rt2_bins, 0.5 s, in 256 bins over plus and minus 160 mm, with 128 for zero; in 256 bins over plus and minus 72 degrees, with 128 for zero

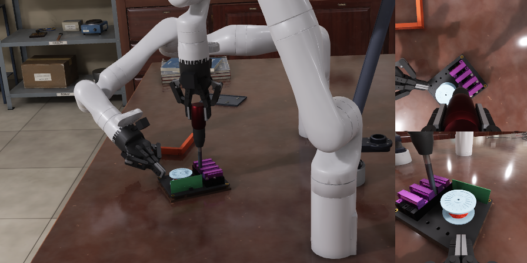R 492 -9 797, -69 51 -51, 59 81 1, 0. L 369 14 968, 0 -9 -100, -97 24 -2, 37. Camera 175 1571 1524, 12 -92 -36, -99 -10 -7

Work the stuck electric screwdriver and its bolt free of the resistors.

0 128 127 126 128 128 128 255 124 129 129 128 126 128 172
